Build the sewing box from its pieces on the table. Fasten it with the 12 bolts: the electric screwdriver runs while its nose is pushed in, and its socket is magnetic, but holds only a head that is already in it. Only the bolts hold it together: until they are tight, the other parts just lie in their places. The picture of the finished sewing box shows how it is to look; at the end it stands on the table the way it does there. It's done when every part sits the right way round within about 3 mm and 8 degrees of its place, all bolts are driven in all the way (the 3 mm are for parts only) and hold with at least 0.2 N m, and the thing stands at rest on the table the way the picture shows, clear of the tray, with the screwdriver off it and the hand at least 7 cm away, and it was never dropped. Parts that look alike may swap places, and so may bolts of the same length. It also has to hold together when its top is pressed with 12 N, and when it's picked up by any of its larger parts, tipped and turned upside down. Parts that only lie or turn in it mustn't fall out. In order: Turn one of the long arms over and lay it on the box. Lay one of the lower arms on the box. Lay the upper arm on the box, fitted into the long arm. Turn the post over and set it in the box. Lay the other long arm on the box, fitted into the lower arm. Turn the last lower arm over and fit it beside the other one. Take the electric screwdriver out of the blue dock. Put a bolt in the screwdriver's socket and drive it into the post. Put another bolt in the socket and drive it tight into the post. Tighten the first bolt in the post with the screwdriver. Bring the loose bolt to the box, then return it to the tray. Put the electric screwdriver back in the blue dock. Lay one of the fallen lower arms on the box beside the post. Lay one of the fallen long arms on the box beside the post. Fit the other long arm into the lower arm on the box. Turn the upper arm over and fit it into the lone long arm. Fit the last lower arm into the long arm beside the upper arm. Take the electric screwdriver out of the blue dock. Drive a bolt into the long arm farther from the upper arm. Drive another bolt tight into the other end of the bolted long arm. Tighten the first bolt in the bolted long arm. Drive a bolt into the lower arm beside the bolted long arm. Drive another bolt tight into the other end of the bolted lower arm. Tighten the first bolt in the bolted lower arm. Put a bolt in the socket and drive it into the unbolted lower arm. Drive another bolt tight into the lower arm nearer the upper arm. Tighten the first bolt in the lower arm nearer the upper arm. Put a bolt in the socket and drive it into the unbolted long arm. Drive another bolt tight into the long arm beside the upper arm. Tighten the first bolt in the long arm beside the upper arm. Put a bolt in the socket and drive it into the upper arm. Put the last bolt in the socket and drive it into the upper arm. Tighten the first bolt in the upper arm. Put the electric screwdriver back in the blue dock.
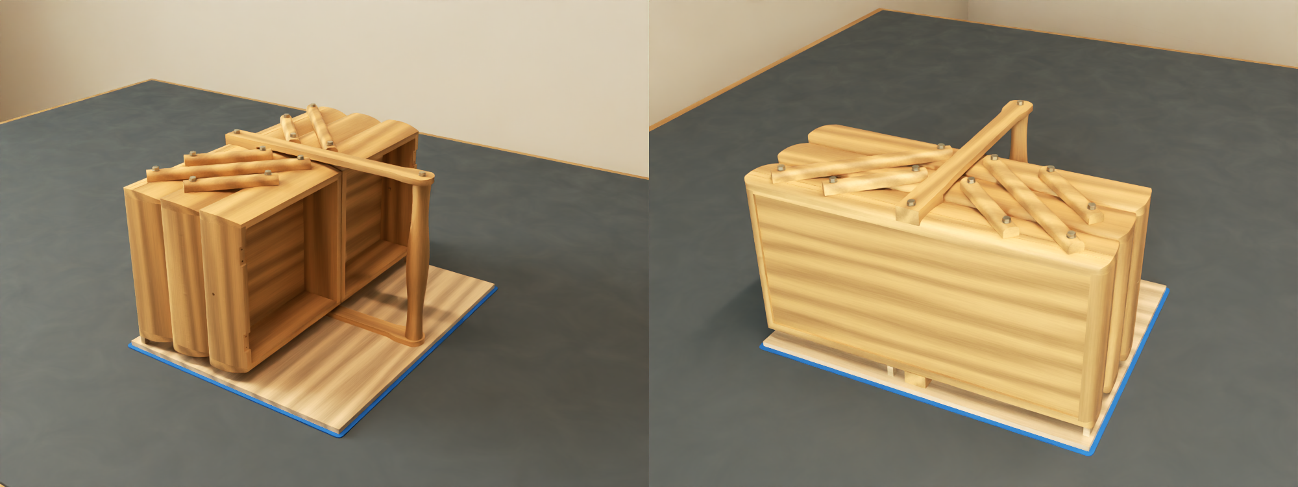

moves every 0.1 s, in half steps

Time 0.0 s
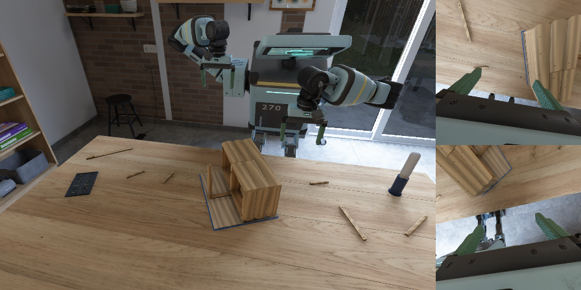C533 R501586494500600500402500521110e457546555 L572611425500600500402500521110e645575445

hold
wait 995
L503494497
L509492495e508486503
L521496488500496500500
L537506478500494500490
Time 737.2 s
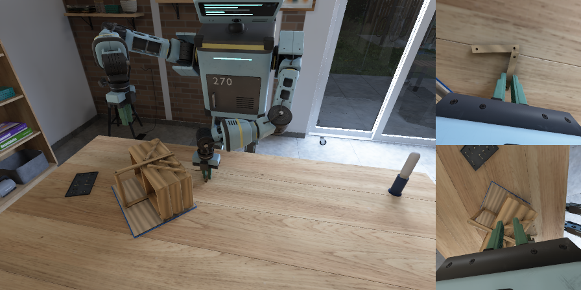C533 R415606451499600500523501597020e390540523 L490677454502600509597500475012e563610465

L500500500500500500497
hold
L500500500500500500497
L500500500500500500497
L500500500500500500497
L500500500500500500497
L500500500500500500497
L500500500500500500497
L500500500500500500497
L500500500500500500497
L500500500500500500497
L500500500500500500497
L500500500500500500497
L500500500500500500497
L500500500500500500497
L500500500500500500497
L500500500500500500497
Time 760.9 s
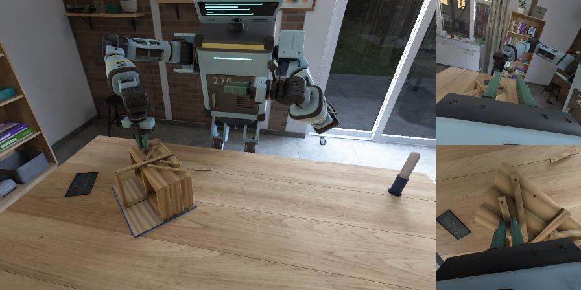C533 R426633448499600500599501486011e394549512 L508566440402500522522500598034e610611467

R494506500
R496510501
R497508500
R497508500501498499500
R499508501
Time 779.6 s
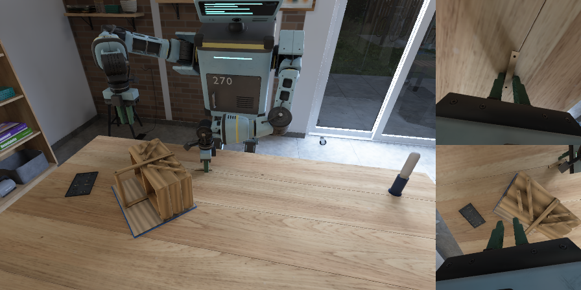C533 R415606451500600500599500486020e390542523 L488678469500600500500500600015e564613467

hold
L500500500500500500495
hold
L500500500500500500497
hold
L500500500500500500497
L500500500500500500497
L500500500500500500497
L500500500500500500497
L500500500500500500497
L500500500500500500497
L500500500500500500497
L500500500500500500497
L500500500500500500497
L500500500500500500497
L500500500500500500497
L500500500500500500497
L500500500500500500497
L500500500500500500497
L500500500500500500497
L500500500500500500497
L500498500500500500497
R501494499497498500500 L500494500500500500497
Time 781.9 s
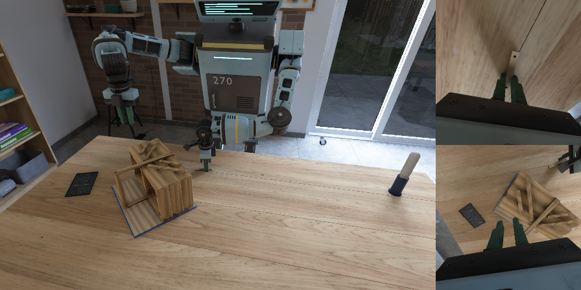C533 R415606451500600500599500486020e390542523 L488678469500600500500500600012e564613467

R506488497494494500500 L500490500500500500505
R513478496489490503500 L500482500501500501500
R519470493483484502500 L499472499501502504500
R524466493479478501500 L501458496500502508500
R528466492475476500504 L503450494500502514500
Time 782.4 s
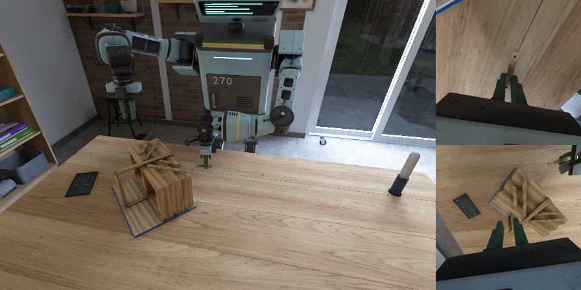C533 R419600450499599488600500499020e388541527 L488671469497600500501500600012e566611465

R533464491472474499500 L503442489501502518500
R533466491473474498500 L506438486501502524500
R534468489475476497500 L507436485502504528500
R537468489473476495500 L507434482504504530500
R540468492472474494500 L507434482504504530500
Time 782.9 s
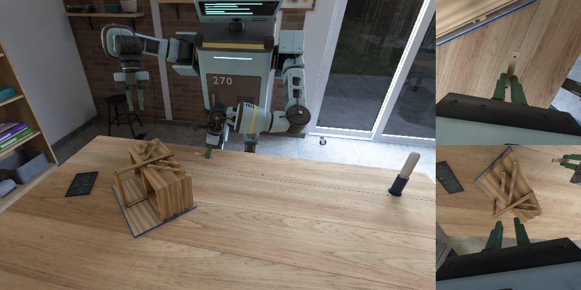C533 R428590447508593463597501522024e385542534 L489654465474597501503500600012e581608461

R540470492473474492505e492504524 L509434483501504530500e561486488
R543472492475474491500 L512434483501504530500
R544472491476474490507 L513434482504504530500
R545472492475474488500 L515434480504506530500
R544472494475474488503 L515434480504504530500
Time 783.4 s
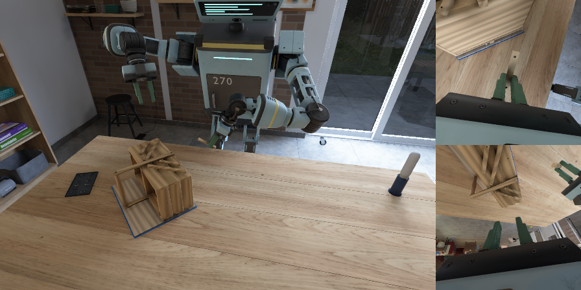C533 R440582445527580446589501546031e383544539 L493636460448585504508500600012e597605460

R545474495476476487500 L513434482504504530500
R548474495478476485500 L513432482504504530500
R548476495478474483500 L513432479504504530500
R548476495478474483505 L513432479504504530500
R548476495479474481500 L513432479504504530500
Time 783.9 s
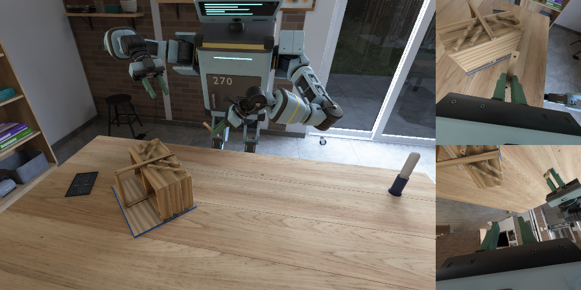C533 R453575444551562440576501565039e382549540 L497617455427567508511500599012e609604463

R550476497479474481500 L516432479504504530500
R548476495482474481500 L515434480505504528500
R550476497483474480500 L515432480506504530500
R548478498482474478500e502520479 L513430479506504530500
R548478498483474477500 L510430479506506530500e511504506
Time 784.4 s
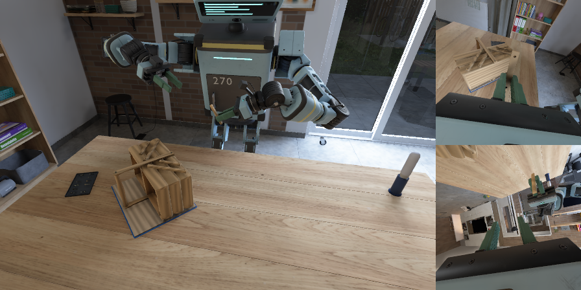C533 R467569444575541447557501582039e382554536 L501598449411544514515500599012e616604465

R547476500485474476500 L509428480505506531500
R547474500485474476500 L507424479504504530500
R547484500488474476500 L505432482508504528500
R548480498488474476500 L502428482508504528500
R548480498491476476500 L496434484507504527500
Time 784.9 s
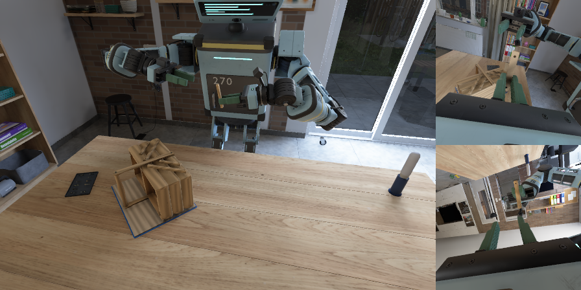C533 R480562444592516464536501593039e385565526 L503578444403517520520500598012e615606466

R547482500492478477500 L492440489505502526500
R542486498493482481500 L487452493504502518500
R537490498495488486500 L486466494503502514500
R526494498497494491500 L487480498
R517500498500496497500 L490492501501500504500
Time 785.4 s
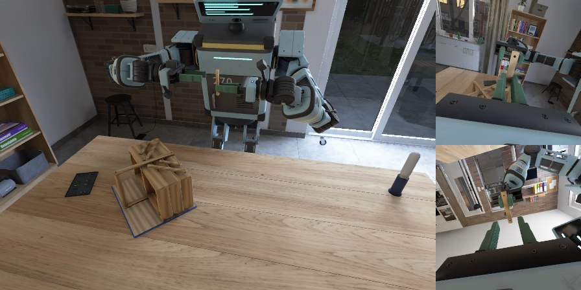C533 R490559443597500478522501597039e390574516 L500567442402501522522500598012e608608465

hold
hold
L500500500
hold
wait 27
R501500499500500500495
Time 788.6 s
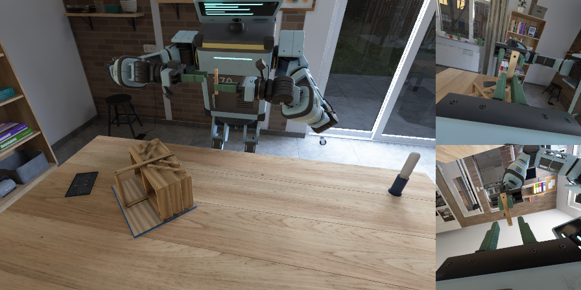C533 R491559443598500479521501598039e391574515 L499566442402500522522500598012e607609465

R509500497
R520502495500500500495
R530502494500500500495
R534502492500502500495
R530502494500500500495
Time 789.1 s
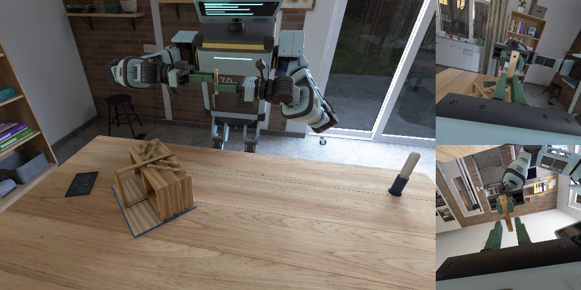C533 R498559442598500478522501598024e394574511 L499566442402500522522500598012e607609465

R520500495501500499495
R513500496
R509500497
hold
hold
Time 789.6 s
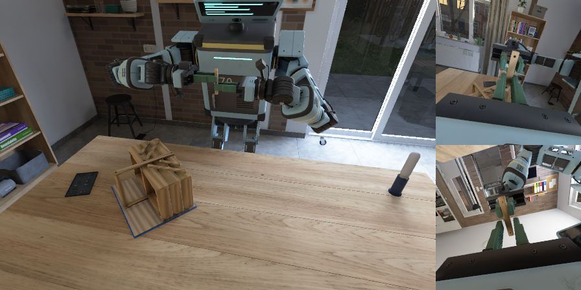C533 R501559441598499478522500598022e395574509 L499566442402500522522500598012e607609465

R500500500500500500495
hold
R500500500500500500495
hold
R500500500500500500496
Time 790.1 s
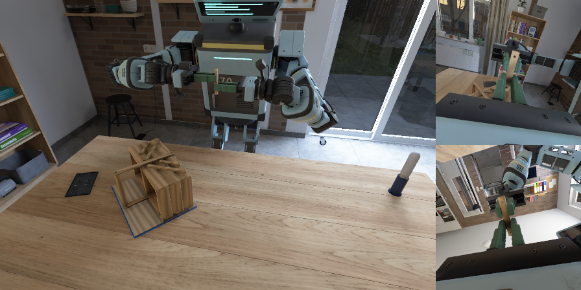C533 R501559441598499478522500598012e395574509 L499566442402500522522500598012e607609465

hold
hold
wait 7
L500500500500500500515
hold
hold
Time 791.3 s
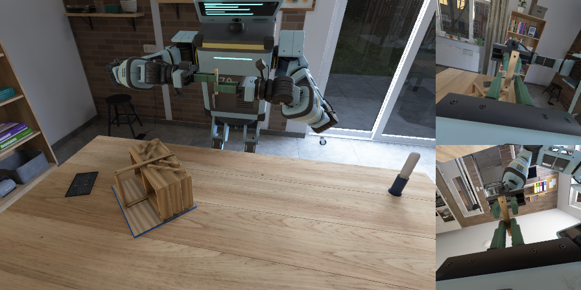C533 R501559441598499478522500598011e395574509 L499566442402500522522500598027e607609465

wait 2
L506500500
L511500497500500500505
L523500495
L531500492500500500505e525496506
L531498492
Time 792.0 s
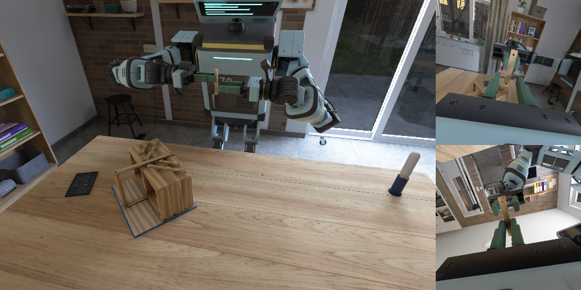C533 R501559441598499478522500598011e395574509 L504566441402500522522500598034e610608466

L527498493
L516500496
hold
hold
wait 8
R499500499
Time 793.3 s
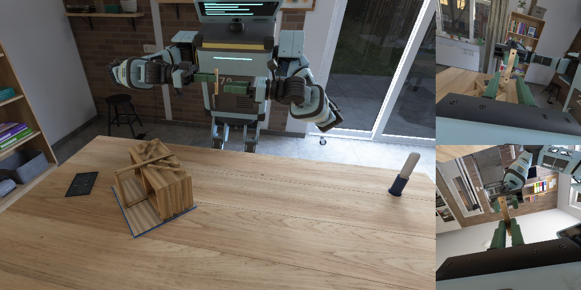C533 R501559441598499478522500598011e395574509 L507566440402500522522500598034e613608467

R494504500500502503500
R487508501501506507500
R476514501504512513500
R467520501505516517500
R463528499507520521500
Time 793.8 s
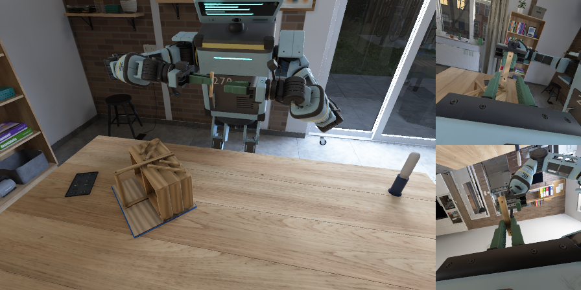C533 R496562441595508471529500596011e392568513 L507566440402500522522500598034e613608467

R460532499509524524500
R458534499512526524500
R458536499512526524500
R460538499512524524500e499412531
R462538498515524524500
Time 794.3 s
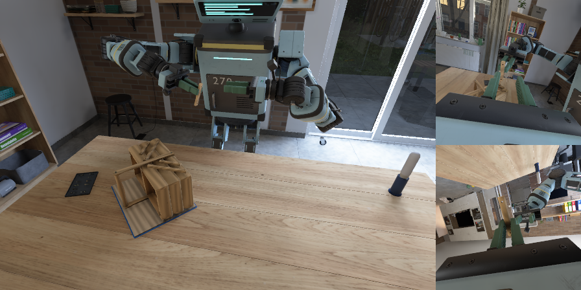C533 R485572440582532452550501586011e388549523 L507566440402500522522500598034e613609466

R460540496517526523500 L501500499
R459536498517526523500
R460542499518526522500e541402511
R459542498519526520500
R463538499519522517500e551420498
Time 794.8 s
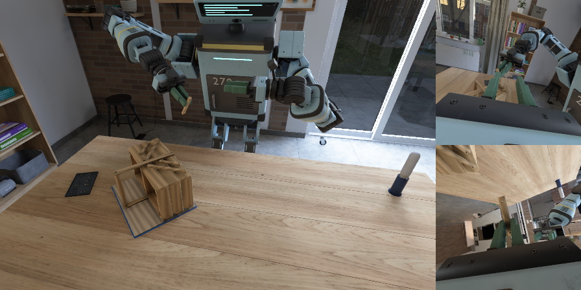C533 R474583440560555442569500572011e396523527 L508566440402500522522500598034e613608466

R467536501518520516500e534454495
R467536501518522516500e520478492
R465542501521526516500e516488488
R465544501521526516500e514494483
R466542499522526515500e510500479
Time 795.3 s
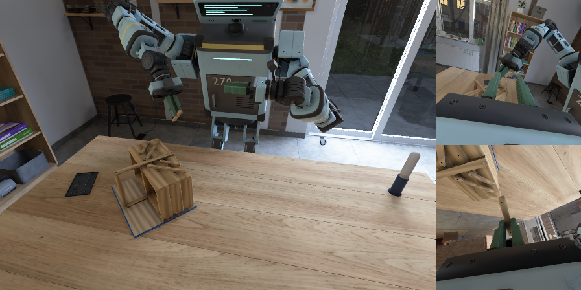C533 R465594440538573443583501555011e403517525 L507566440402500522522500598034e613609466

R467540501524526513500e506506477
R467542504522526512500e505512473
R467546504524526510500e503518472
R472542502525524509500e505520470
R472550505527526508500e503528466
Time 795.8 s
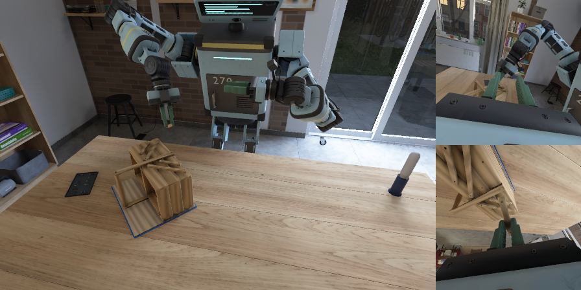C533 R456606440516587454594500534011e404521518 L507567440402500522522500598034e613609467

R473542504524526508500e501528469
R473542504525524506500e501532469
R474546505527524505500e501538469
R476548507528524503500e498542469 Le501500499
R476540507527526502500e498542472
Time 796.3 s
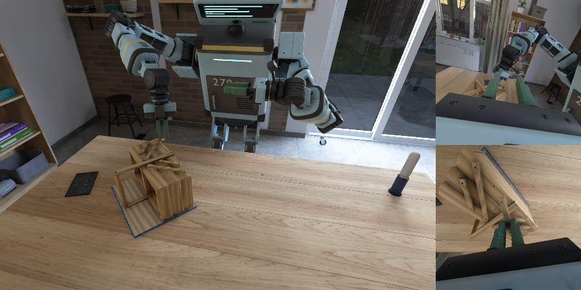C533 R449618442502597476599500510011e404531509 L507567440402500522522500598034e613609466

R477538505524526502500e499542473
R479554509527524499500e499554470 Le499504504
R486538503521520499500e498546480
R489536503517518498500e498544483
R493540507513512499500e495546486
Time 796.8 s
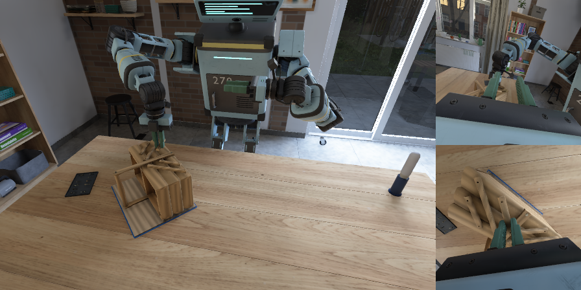C533 R444630443500600497599500489011e404543502 L508566440402500522522500598034e613608467

R496520501506506500500
R497506500
hold
hold
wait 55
R497502500
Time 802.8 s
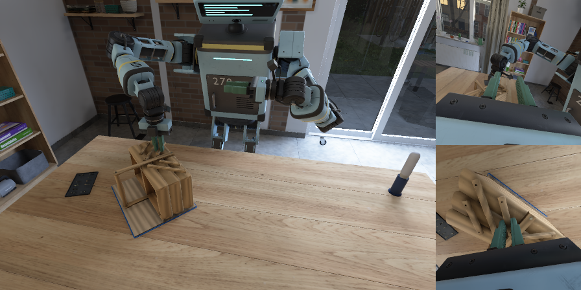C533 R443632443499600500599501486011e403546502 L508566440402500522522500598034e613608466

R496506501
R493508501
R493508501501500499500
R496508501
R497508500
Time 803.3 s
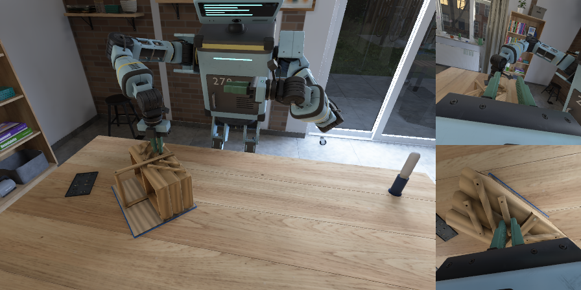C533 R442634444500600500599500486011e403548502 L508566440402500522522500598034e613608466

R497508500
R499508501
R499506501
R500504500
R500504500
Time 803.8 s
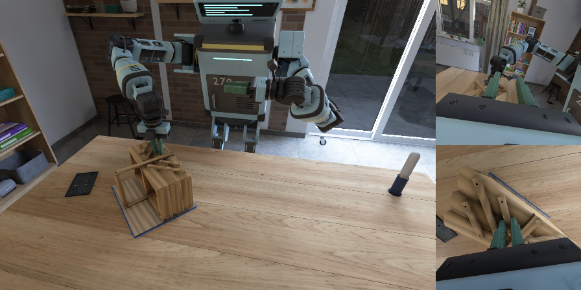C533 R441636444500600500599500486011e403549502 L508566440402500522522500598034e613608466

R500504500
R500506500
R500500500
hold
hold
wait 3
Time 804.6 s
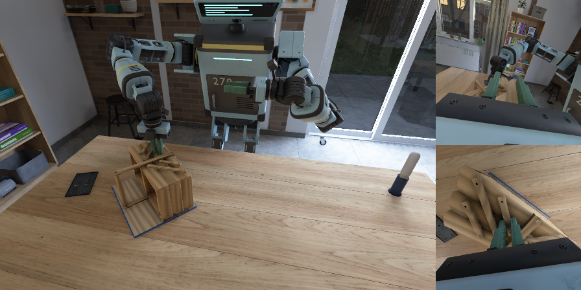C533 R441636444500600500599500486011e403549502 L508566440402500522522500598034e613608466

R500500500500500500514
R500500500500500500509
hold
hold
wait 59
R500496500
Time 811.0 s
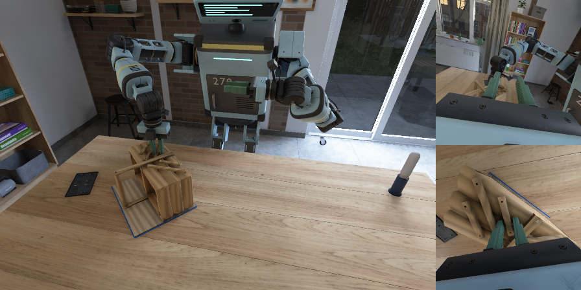C533 R441636444500600500599500486020e403549502 L508566440402500522522500598034e613608466

R501490501
R500478500
R500466500
R501452499
R501440499
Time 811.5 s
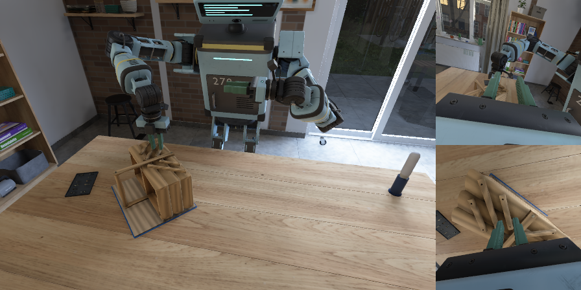C533 R441628444500600500599500486020e402545504 L508566440402500522522500598034e613608466

R500432500
R500426500
R500436500
R497456500
R499476499e504484504
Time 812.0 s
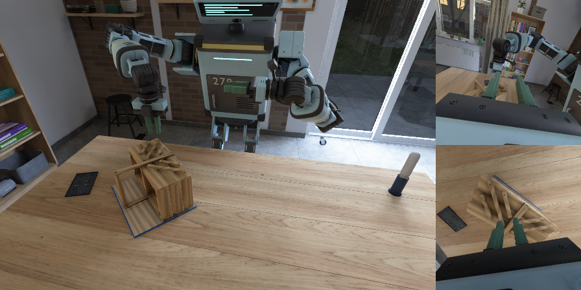C533 R441612444500600500599500486020e401539507 L508566440402500522522500598034e613608466

hold
hold
hold
hold
hold
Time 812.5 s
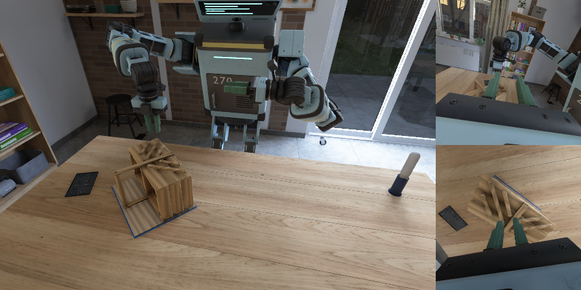C533 R441611444500600500599500486020e402537507 L508566440402500522522500598034e613608467

hold
Le499506496
R501514501e489532497 L500514497e484532498
R501536501503500500500e475576491 L499534496503500500500e469566499
R499548501e469608488 L497546497e463584496
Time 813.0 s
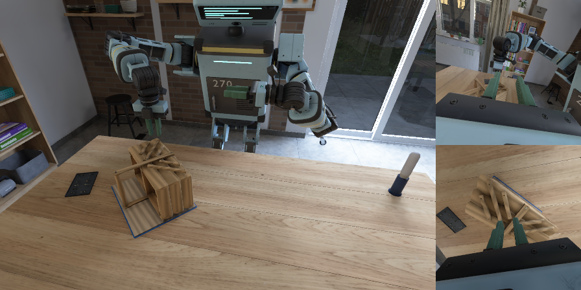C533 R441616444500600502599500486020e399545506 L508572440402500522522498598034e610615467

R499552501e468622489 L497550500501500499500e465588492
R500542500e475618491 L500542503e471578490
R500532500e483604491 L501532504497500500500e476564490
R500518500499500501500e490586493 L503518503e480546491
R499502499e496558496 L503502503497500503500
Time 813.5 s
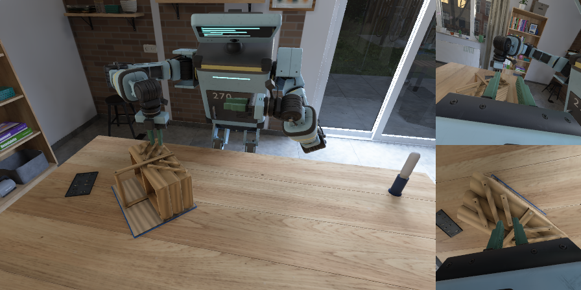C533 R441625444500600500599500486020e393575503 L508581440402501522522499598034e602634465

L500496503
R503502500500500500500
hold
R500502500
hold
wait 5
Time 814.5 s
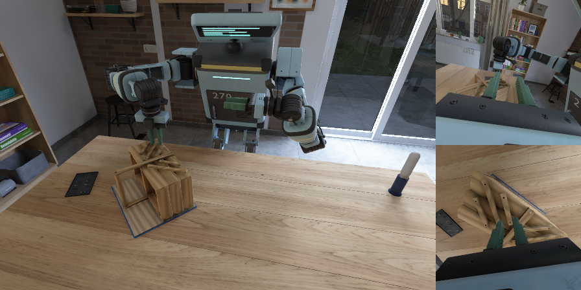C533 R441625444500600500599500486020e394578503 L507580440402500522522500598034e602635465

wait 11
L503496500
R500498500 L506492500500500497500
L520488498500498494500
R500496500 L541488497497494491500
R499494501 L567490494496490487500
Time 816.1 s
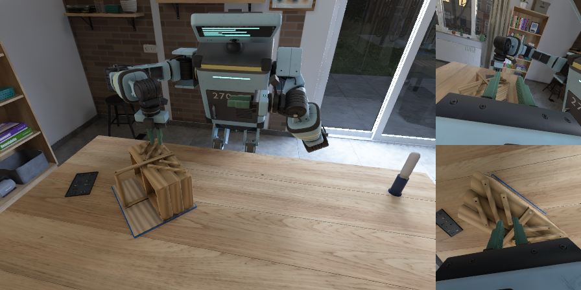C533 R441624444500600500599500486020e394578503 L512578440402504520520500598034e606632464

R496492501 L586498495498488483504
R496492501 L596504493498488480500
R494492503 L598508492498488480500
R493490501 L598510492498486480500
R491490503 L601514492498486477504
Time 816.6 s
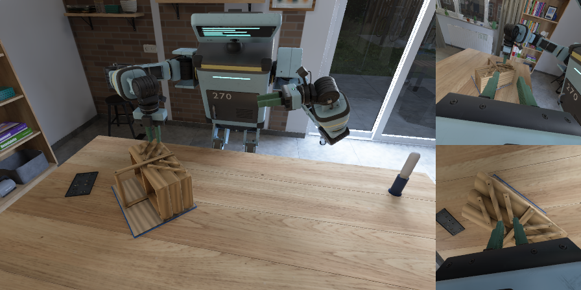C533 R440622444500600500599500486020e393577504 L538579438403522507507500600038e628625471

R491488503 L602516494498488477500
R490486504 L603520492499488479504
R487484504 L603520492500486480500
R484484504 L603520492502486479504e554478548
R484484504 L603522492500486477500
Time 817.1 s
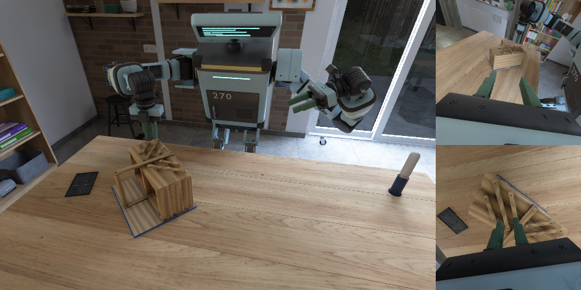C533 R436618445500600500599500486020e392576506 L566584437409541494494499600050e645618484

R483486505 L603522492500486477504
R480484505 L605522494502486479500
R479486507 L605526494503486477504
R479486507 L605528491505486479500
R479486507 L605528491505486479504
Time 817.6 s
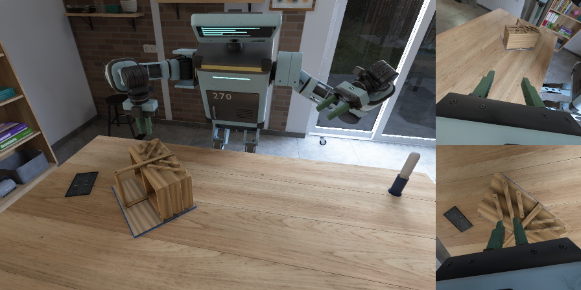C533 R431614447500600500599500486020e390574509 L595590436420558484480500598058e654614496

R479486507499500499500 L603528489505486479500e523478533
R477486508 L605528491506486477503e533462543
R477488508 L605528494506486477500e530462540
R479490507 L605530494506486477500e522468534
R477490505 L603532492507486479500e518470530
